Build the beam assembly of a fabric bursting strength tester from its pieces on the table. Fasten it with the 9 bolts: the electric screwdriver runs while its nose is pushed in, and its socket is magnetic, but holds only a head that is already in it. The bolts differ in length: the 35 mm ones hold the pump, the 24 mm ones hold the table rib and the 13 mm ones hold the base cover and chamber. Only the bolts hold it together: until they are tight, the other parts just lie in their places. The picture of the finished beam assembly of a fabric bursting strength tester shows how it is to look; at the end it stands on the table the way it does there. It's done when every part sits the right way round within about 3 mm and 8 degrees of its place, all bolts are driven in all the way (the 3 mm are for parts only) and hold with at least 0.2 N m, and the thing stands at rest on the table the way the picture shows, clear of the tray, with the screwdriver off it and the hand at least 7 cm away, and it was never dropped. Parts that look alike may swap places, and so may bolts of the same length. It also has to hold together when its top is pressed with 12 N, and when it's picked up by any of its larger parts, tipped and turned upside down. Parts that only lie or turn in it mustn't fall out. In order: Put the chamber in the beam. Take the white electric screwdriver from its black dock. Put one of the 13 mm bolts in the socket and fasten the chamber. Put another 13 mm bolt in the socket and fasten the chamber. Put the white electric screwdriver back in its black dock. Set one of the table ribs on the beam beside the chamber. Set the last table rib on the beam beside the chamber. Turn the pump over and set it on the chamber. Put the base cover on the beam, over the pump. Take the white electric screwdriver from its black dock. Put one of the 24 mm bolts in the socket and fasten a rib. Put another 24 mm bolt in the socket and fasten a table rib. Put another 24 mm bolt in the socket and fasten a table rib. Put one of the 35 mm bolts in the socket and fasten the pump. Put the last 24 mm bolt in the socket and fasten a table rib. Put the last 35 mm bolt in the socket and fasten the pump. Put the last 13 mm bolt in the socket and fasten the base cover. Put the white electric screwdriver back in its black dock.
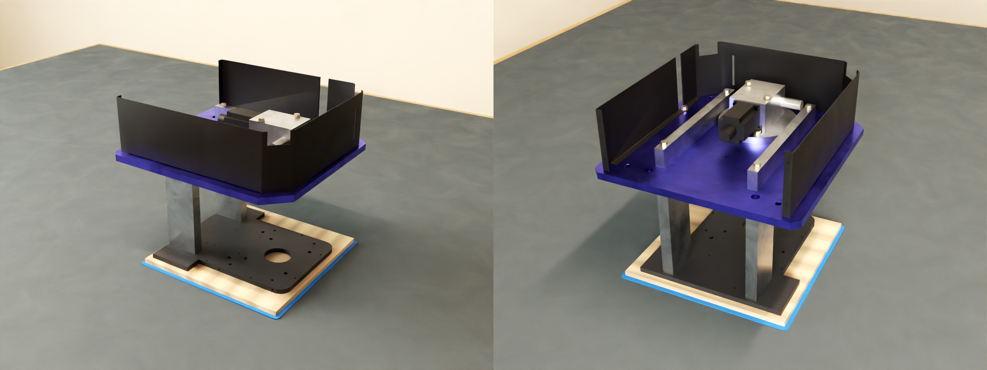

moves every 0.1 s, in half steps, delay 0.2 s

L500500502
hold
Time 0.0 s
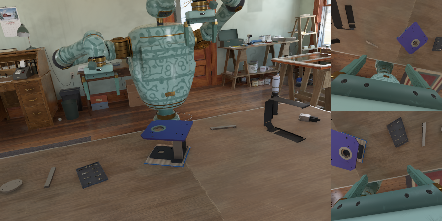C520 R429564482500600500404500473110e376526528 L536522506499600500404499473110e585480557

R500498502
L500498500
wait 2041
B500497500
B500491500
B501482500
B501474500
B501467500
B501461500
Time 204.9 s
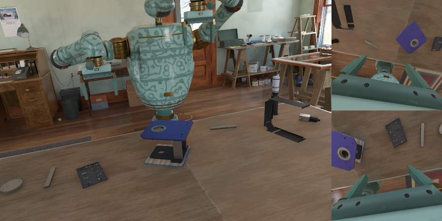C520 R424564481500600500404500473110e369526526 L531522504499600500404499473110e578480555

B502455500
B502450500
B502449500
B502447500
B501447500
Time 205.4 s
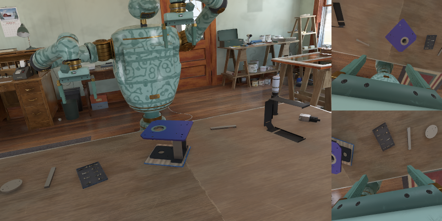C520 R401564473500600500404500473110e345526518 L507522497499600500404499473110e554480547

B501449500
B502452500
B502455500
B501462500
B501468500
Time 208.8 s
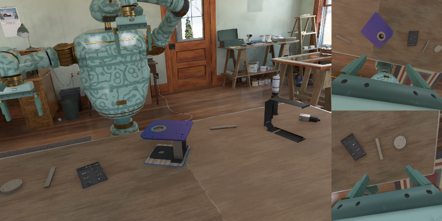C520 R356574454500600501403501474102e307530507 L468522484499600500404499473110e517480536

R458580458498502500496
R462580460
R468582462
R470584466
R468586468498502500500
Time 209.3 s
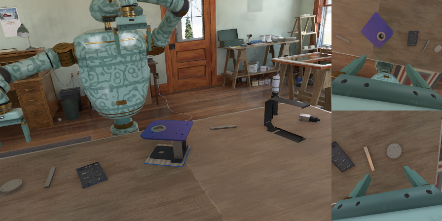C520 R345597443501600501403501475093e310539506 L467522484499600500404499473110e517480536

R472586472
R478586476
R484574484
R488560490
R494540496
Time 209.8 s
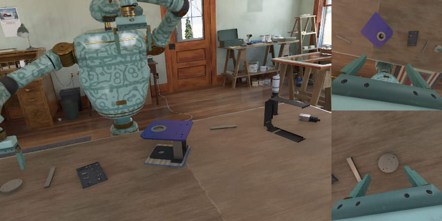C520 R338620436501600501403501476093e317549504 L467522484499600500404499473110e517480536

R500522498
R502510500
hold
hold
hold
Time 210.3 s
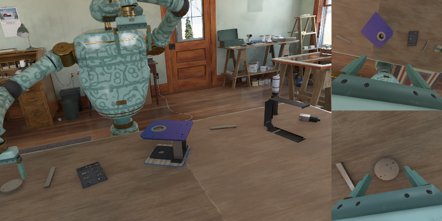C520 R338627436501600501403501476093e319552503 L467522484499600500404499473110e517480536

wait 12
R500502500
R500506498
R500512498
R500516500
R500516500
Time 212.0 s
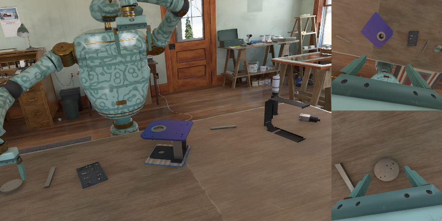C520 R338628435501600500403501476093e320553503 L468522484499600500404499473110e517480536

R500512502
R502506502
R500506500
hold
R500502502
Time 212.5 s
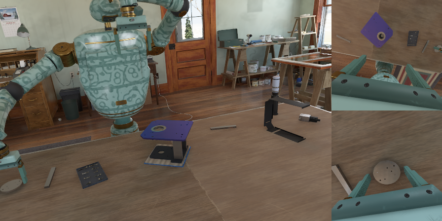C520 R338631435501600500403501476093e321554502 L467522484499600500404499473110e517480536

R500502502
hold
R500498500
R500498500500500500460
R500498500500500500460
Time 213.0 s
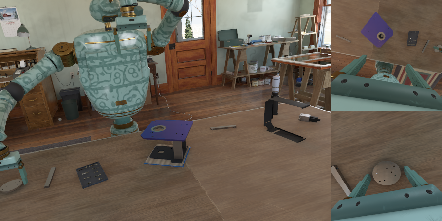C520 R338632435501600500403501476088e321554502 L467522484499600500404499473110e517480536

R500498500500500500490
R500498502500500500490
R500498502500500500490
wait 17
R500496500
R500492502
R500484502
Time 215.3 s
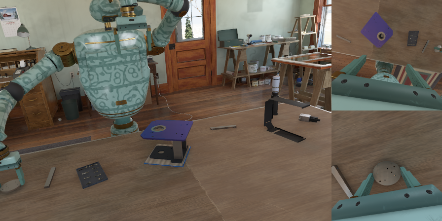C520 R338632435501600501403501476073e321554502 L467522484499600500404499473110e517480536

R502474502500502500500
R510464504500504500500
R520452506500506500500
R534444510500510500500
R552442518500514500500
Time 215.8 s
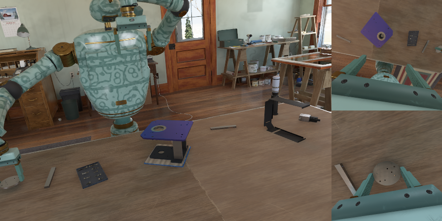C520 R340624436500600500402500479073e318551503 L467522484499600500404499473110e517480536

R566446522500518500500
R578452526502520498500
R586458528502520498500
R590462526502520500500
R594466528502520500500
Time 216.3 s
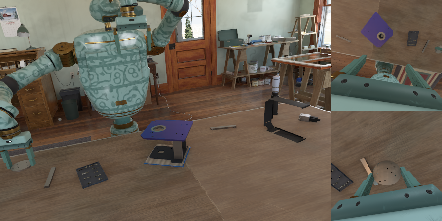C520 R356611441500600500400500493073e317547502 L467522484499600500404499473110e517480536

R596472528500518500500
R596474528500518500500
R594474528500520498500
R590474528500520498500
R590476530502518500500
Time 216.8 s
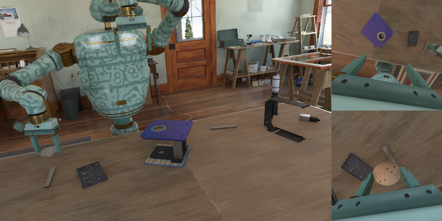C520 R384602449500600500401500514073e327545494 L468522484499600500404499473110e517480536

R592478530502518500500
R594478528500520498500
R592478526500520498500
R588480528500518500500
R588480528500518500500
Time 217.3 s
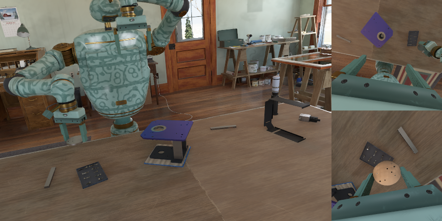C520 R407597456501600500405501531073e343543486 L468522484499600500404499473110e517480536

R592478526500520498500
R590478524500520498500
R582480524500516500500
R564484520498512500500
R542490514498508498500
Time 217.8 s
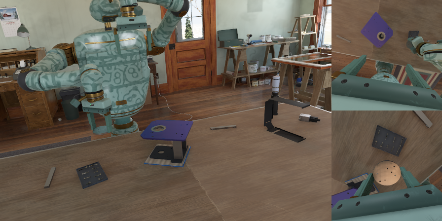C520 R431592463501600501412500547073e364538482 L468522484499600500404499473110e517480536

R524494510500506498500
R510498504
hold
R500498502
hold
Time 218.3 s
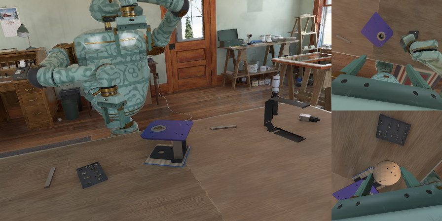C520 R440590466501600500415501553073e370536482 L468522484499600500404499473110e517480536

hold
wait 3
B500507500
B500518500
B500529500
B500539500
